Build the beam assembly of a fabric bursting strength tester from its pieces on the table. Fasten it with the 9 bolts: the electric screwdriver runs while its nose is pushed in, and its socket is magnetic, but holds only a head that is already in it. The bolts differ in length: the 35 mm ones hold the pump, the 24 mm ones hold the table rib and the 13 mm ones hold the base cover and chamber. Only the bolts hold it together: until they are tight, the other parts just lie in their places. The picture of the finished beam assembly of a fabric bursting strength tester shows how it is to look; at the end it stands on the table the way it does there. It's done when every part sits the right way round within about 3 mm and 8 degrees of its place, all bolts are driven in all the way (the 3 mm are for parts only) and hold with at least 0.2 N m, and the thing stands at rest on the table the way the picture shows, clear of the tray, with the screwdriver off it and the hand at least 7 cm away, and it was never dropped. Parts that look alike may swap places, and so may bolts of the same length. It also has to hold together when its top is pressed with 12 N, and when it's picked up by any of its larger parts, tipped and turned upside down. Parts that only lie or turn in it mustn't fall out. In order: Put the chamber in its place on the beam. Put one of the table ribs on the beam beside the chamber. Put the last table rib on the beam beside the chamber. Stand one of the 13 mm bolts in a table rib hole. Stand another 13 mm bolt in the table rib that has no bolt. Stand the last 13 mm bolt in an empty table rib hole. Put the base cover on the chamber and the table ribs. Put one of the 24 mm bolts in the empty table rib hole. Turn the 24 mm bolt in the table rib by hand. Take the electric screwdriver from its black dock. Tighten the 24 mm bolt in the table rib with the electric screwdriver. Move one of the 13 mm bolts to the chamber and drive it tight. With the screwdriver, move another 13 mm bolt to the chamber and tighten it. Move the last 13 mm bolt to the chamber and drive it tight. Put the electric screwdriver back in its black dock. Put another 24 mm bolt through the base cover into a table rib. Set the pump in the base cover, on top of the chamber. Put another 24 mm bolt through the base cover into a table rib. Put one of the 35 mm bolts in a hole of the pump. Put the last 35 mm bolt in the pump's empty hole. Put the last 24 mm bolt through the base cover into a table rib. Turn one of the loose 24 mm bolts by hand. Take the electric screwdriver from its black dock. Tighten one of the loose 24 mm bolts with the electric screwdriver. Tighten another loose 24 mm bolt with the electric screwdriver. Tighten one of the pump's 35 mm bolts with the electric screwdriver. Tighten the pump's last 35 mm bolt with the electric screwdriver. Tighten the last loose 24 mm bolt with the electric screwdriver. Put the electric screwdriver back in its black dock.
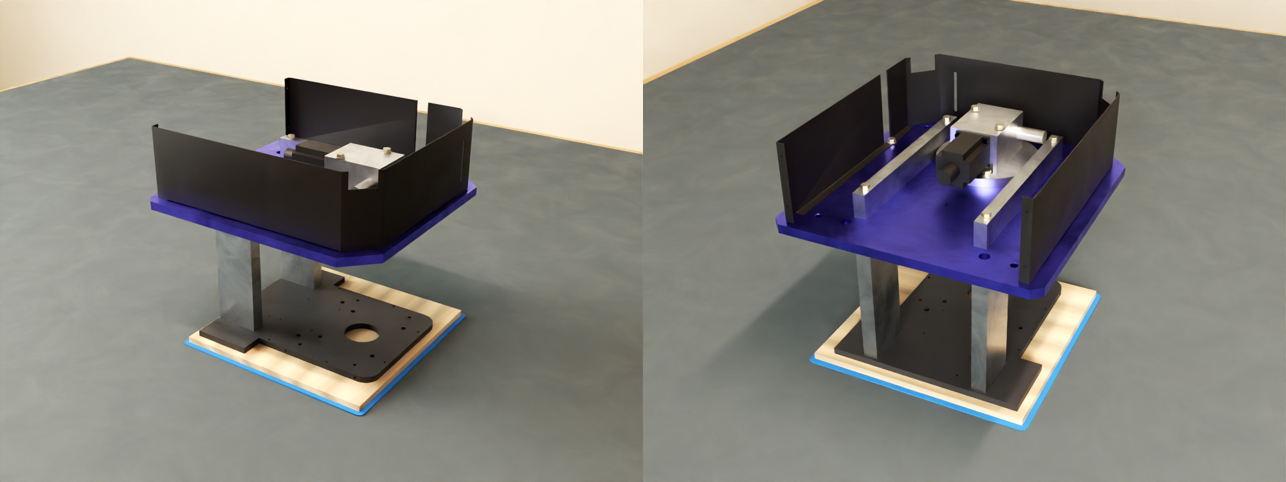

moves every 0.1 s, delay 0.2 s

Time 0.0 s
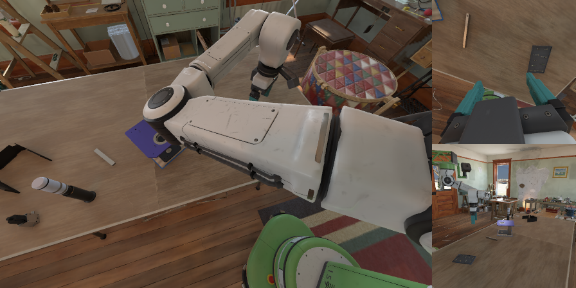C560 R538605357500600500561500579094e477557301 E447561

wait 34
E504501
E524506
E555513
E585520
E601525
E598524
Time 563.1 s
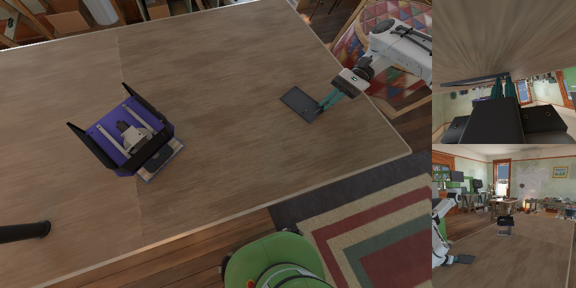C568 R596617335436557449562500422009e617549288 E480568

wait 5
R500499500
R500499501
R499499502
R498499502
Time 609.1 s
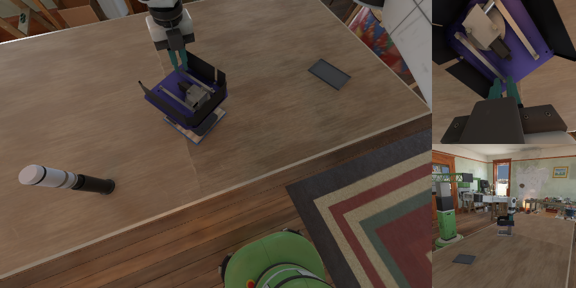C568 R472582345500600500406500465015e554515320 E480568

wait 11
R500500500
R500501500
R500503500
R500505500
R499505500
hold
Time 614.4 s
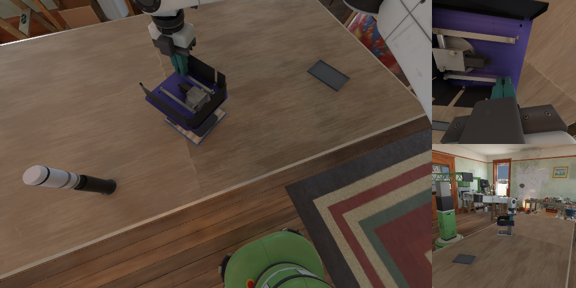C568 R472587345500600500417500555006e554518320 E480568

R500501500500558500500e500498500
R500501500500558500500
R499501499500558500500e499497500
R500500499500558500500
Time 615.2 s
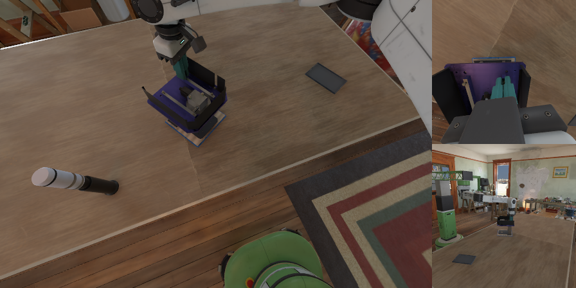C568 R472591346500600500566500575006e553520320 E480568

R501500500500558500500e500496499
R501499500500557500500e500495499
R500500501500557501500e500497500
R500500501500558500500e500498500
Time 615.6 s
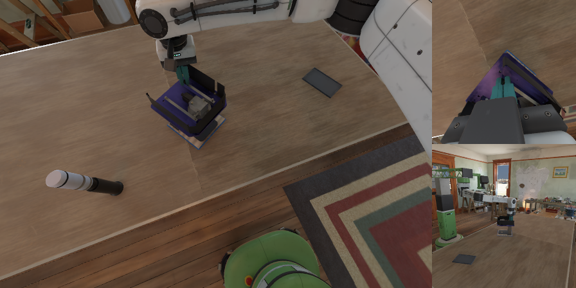C568 R472598346501600500600499499006e553526320 E480568

R500499500500557500514e500497500
R501499500501539500508
hold
R500500500500503500500
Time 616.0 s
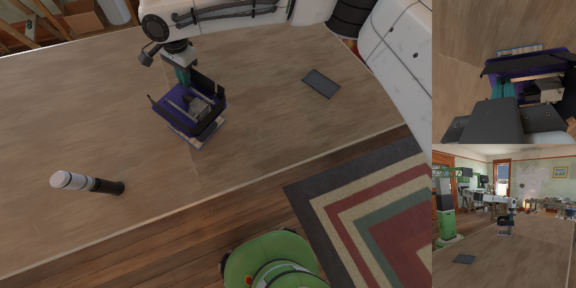C568 R472599346500600500571500430006e553525320 E480568

hold
hold
R500499500
hold
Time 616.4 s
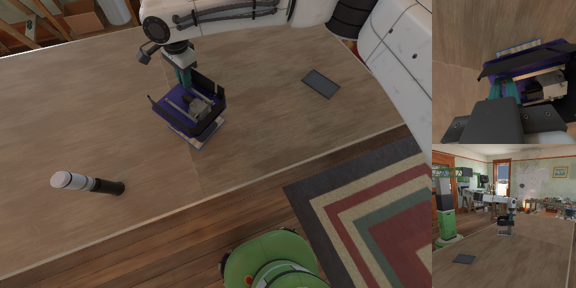C568 R472599346500600500570500429014e553526320 E480568

hold
hold
hold
hold
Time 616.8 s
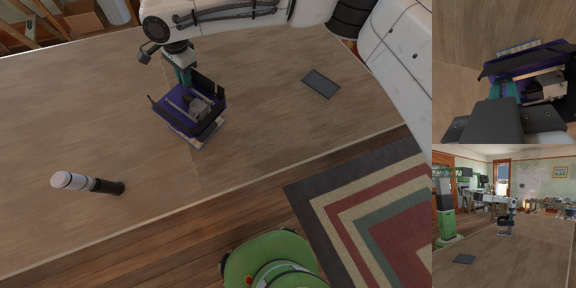C568 R472599346500600500571500429014e553525320 E480568

R500499500500498500500
R500499500500481500500
R500498499500458500500e500497500
R500499499500446500500
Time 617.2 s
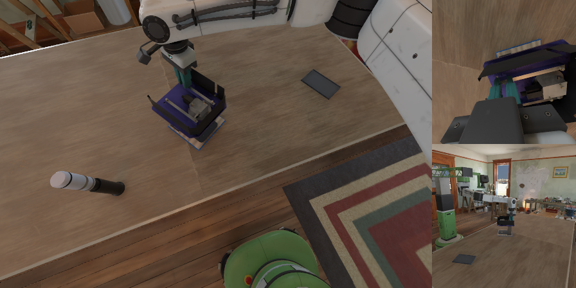C568 R472598346500600500578500437014e553526320 E480568

R500500500500443500500e499496500
R500501500500442500500
R500499500500442500500
R500499500500442500500e499497501
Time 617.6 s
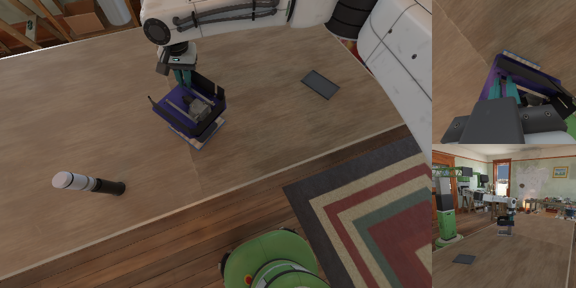C568 R472600346500600500599500515014e553526320 E480568

R500498500500442500500
R500498499500442500500e499496500
R501498499500443500500
R501501499500443500500e499497500
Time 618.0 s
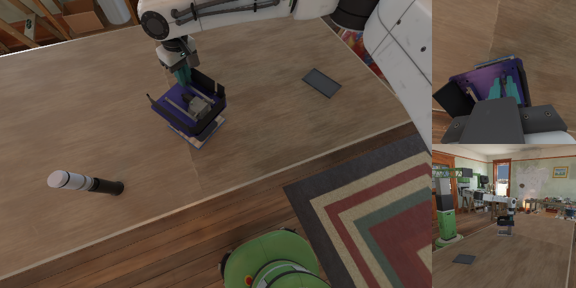C568 R472598346500600500553500585014e553523320 E480568

R501503499500442499500
R499499500500442500500
R499500500500442500500e498498500
R500500500500443500500
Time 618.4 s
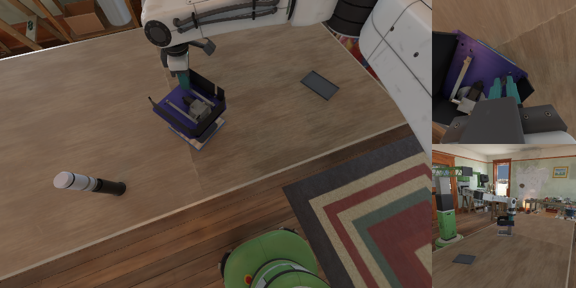C568 R472600345500600500471500596014e553525320 E480568

R500499500500443500500
R500500500500442500500e500498501
R500499500500442500500
R500499500500442500500e500497500
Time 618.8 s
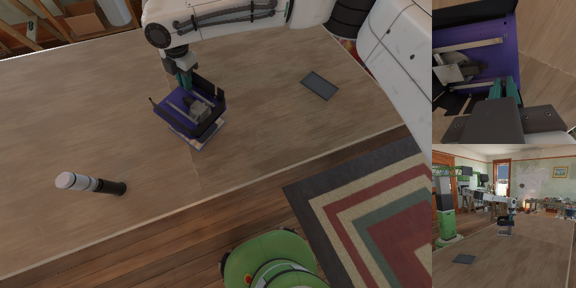C568 R472599345500600500405500531014e552522320 E480568

R500498500500444500495
R500500500500462500500
R500500500500484500500
hold
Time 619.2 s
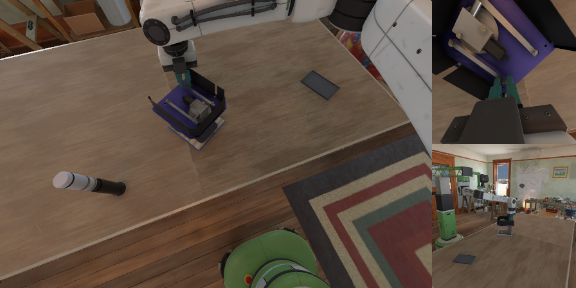C568 R472600345500600500405500468014e552523320 E480568

hold
hold
hold
hold
R500500499500500500497
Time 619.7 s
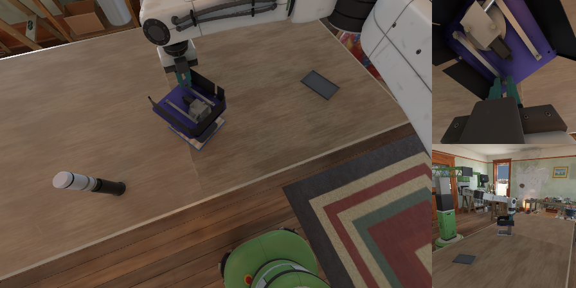C568 R472599346500600500406500465008e552523320 E480568

hold
R500500500500502500500
R500501500500519500500e500499500
R500501500500541500500
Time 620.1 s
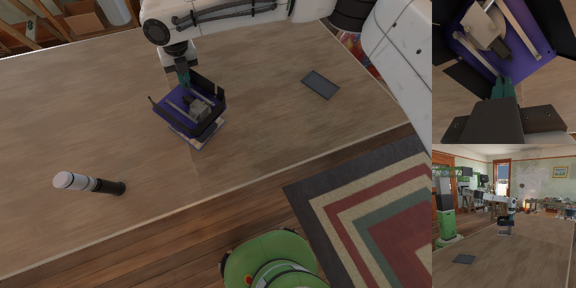C568 R472599346500600500406500466006e552523320 E480568

R500501500500554500500e500501500
R500501500500558500500
R500501500500559500500e501501500
R500501500500559500500
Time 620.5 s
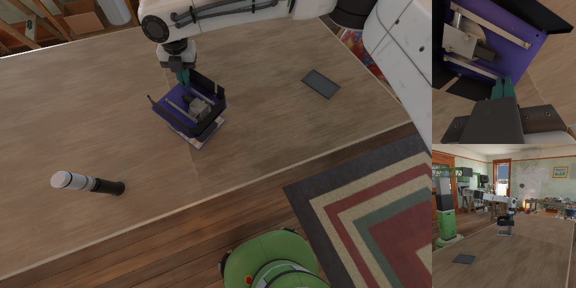C568 R472598345500600500403500525006e552522320 E480568

R501501500500558500500
R501501500500558500500e501501500
R501501500500558500500
R500501499500558500500e499500500
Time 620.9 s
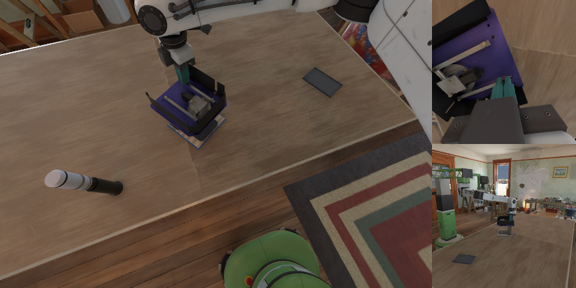C568 R472595345500600500456500590006e553520320 E480568

R500501499500558500500
R500501499500558499500e499502500
R500501499500557500500
R500501499500557500500e500502500
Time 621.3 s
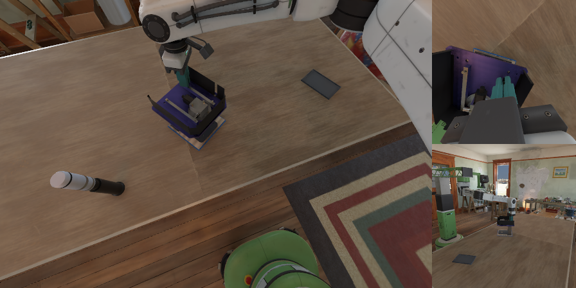C568 R472598346500600500540500592006e553523320 E480568

R500501500500558500500
R500501500500558500500e499502500
R500501499500558500500
R500501499500558500500e501503500
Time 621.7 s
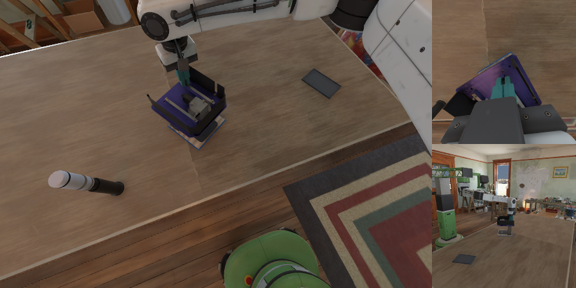C568 R472597346500600500598500520006e553523320 E480568

R500501499500557500500
R500501499500556500500
R500500499500539500500e501501499
R500499499
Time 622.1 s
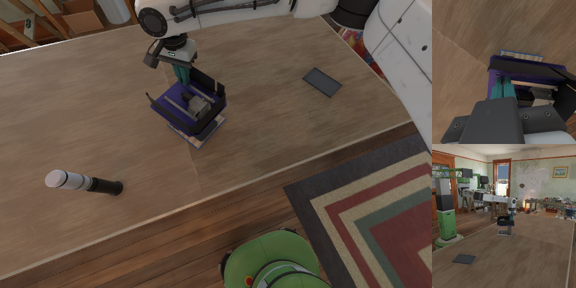C568 R472595346501600500580500440006e553523320 E480568

hold
R500499500500500501500
hold
hold
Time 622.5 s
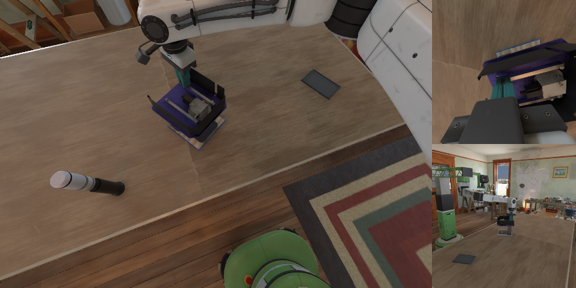C568 R472598346501600500571500429006e553525320 E480568

hold
hold
hold
hold
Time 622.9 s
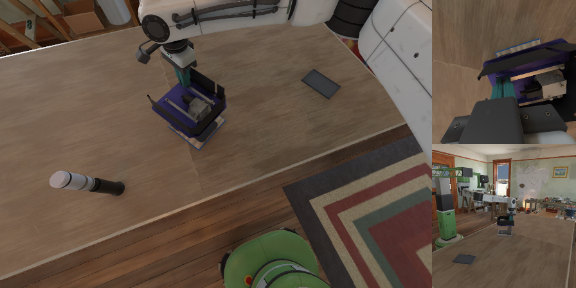C568 R472598346500600500571500429006e553525320 E480568

R500500499
R500501499500500500508
hold
hold
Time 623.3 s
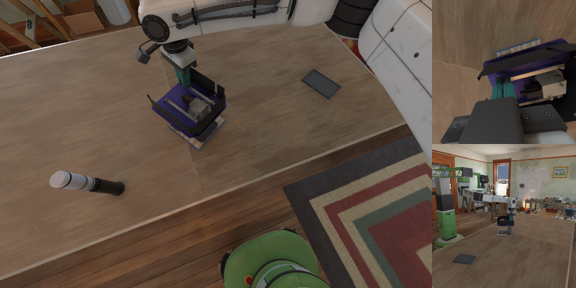C568 R472598346500600500571500429006e553525320 E480568

hold
hold
hold
R500500500500497500500
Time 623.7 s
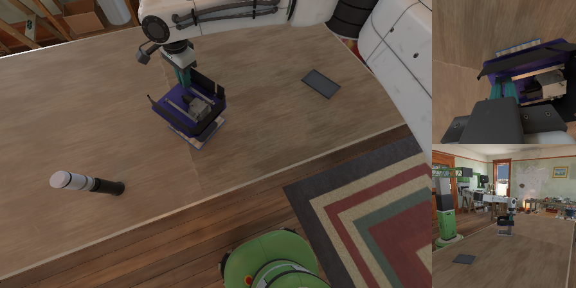C568 R472598346500600500571500429014e553525320 E480568

R500499500500479500500
R500499500500457500500e499496500
R500499500500445500500
R500499500500442500500
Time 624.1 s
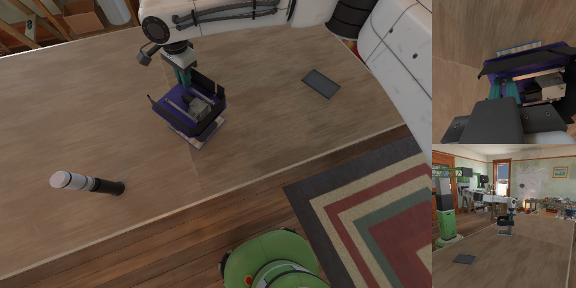C568 R472598346500600500584500446014e553525320 E480568

R500500500499442500500e499497501
R500499500500443500500
R500498500500443500500e499496500
R500498500500442500500
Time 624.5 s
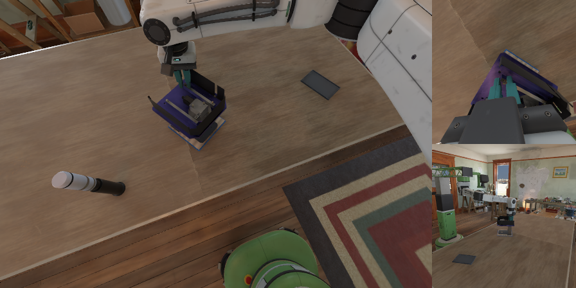C568 R472597346500600500596500528014e553523320 E480568

R500501500500442500500e498497500
R500503499500442499500
R500499500500442500500e499497500
R501499500500442500500
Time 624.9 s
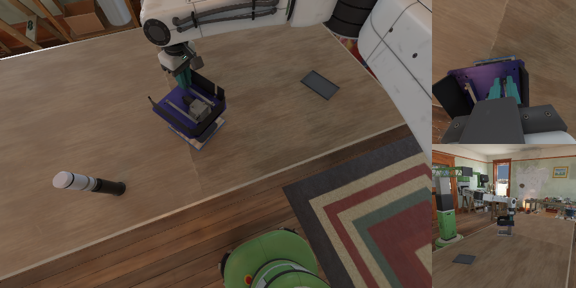C568 R472600345500600500542500591014e553524320 E480568

R501499500500443500500
R500500499500443500500e499497501
R500500500500442500500
R500499500500442500500e499498500
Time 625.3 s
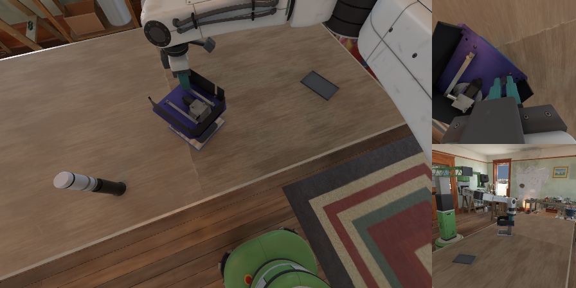C568 R472600345500600500459500591014e552524320 E480568

R500498500500442500500
R500500500500442500500e499498500
R500501500500443500500
R500499500500445500500e499497500
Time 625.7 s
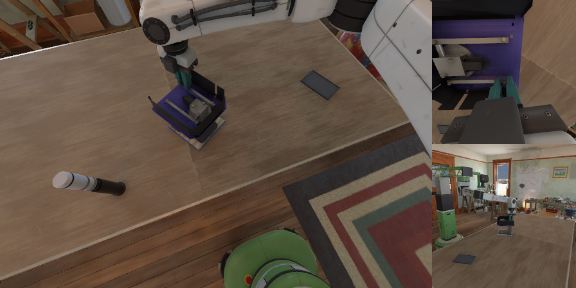C568 R472600345500600500402500518014e552523320 E480568

R500499500500464500500
R500500500500486500495
hold
hold
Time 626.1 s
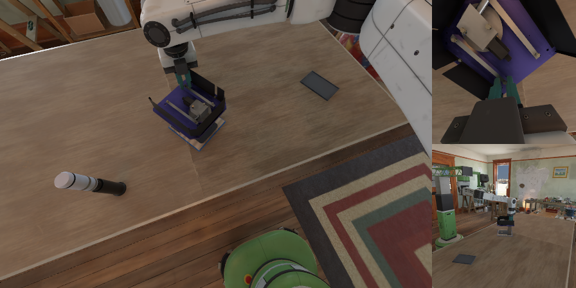C568 R472601346500600500406500466014e552524320 E480568

R500499500
R500499500500500500497
R500499500500500500497
hold
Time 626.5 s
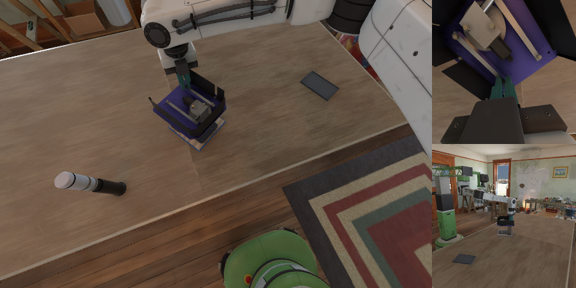C568 R472601345500600500406500465007e552524320 E480568

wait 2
R500500499
hold
R500501499
R501501499
hold
R502501500
R502501501
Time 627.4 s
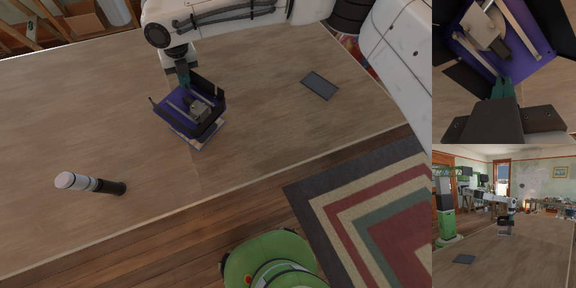C568 R472601345500600500406500465006e552524320 E480568

R501501501
R500501501
hold
R499501500
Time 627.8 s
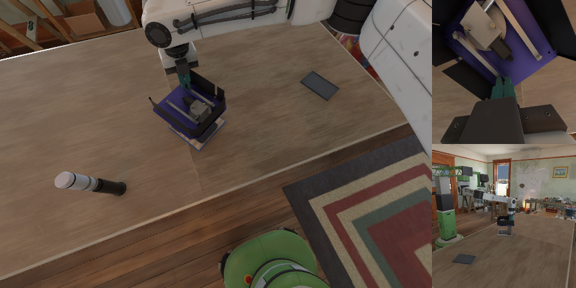C568 R473601346500600499406500465006e552524320 E480568

hold
R499501499
R500501498
R501501498
R502501499
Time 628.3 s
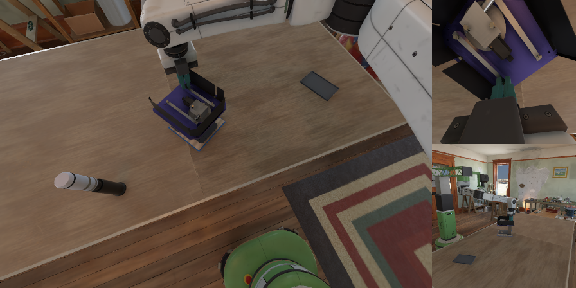C568 R472601345500600500406500466006e552524320 E480568

R502500500
hold
R501500500
R500500500500503500500
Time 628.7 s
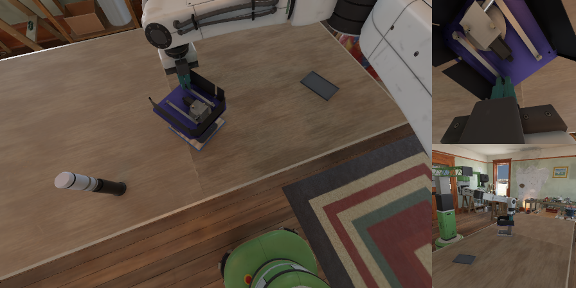C568 R473601346500600500406500465006e553524320 E480568

R499500500500521500500
R500500500500543500500e499500500
R500500500500555500500
R500500500500558500500e499500501
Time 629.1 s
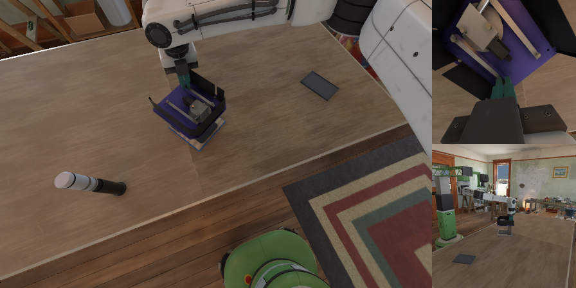C568 R472601345500600500401500486006e553524320 E480568

R500500500500558500500
R500500500500558500500e499501500
R500500500500558500500
R500500500500557499500e499500500
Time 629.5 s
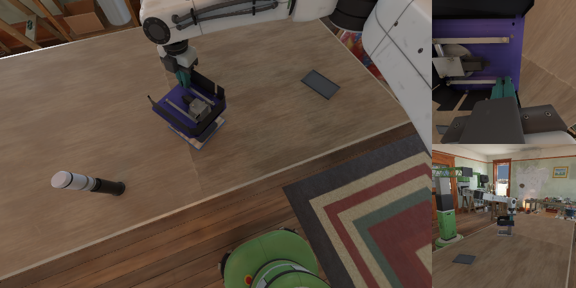C568 R472599345499600500424500565006e553523320 E480568

R500500500500557499500
R500500500500558500500e500501500
R500500500500558500500
R501500500500558500500e500501500
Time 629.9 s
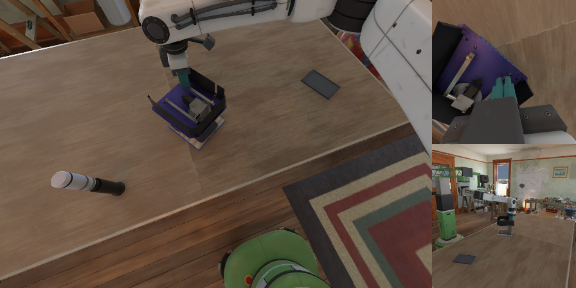C568 R472599345500600500511500599006e552524320 E480568

R501500500500557500500
R501500499501557500500e501502500
R501500499500558500500
R501500499500558500500e500501500
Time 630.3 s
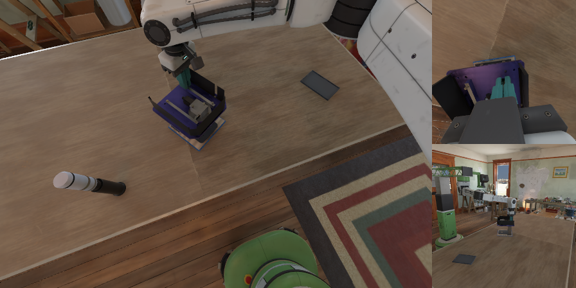C568 R472600346500600500582500557006e553526320 E480568

R501500499500558500500
R500499499500557499500e499501501
R500500499499557500500
R500500500500555500508e500502500
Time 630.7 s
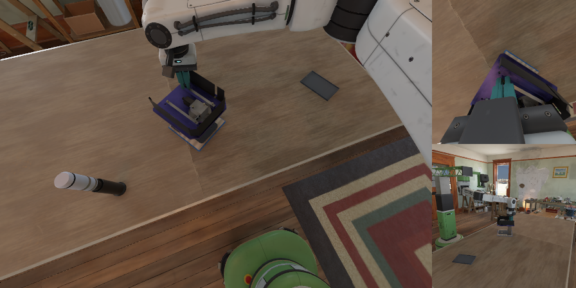C568 R472599346500600500597500476006e553526320 E480568

R501500500500537500500
hold
hold
R499499500500500500500
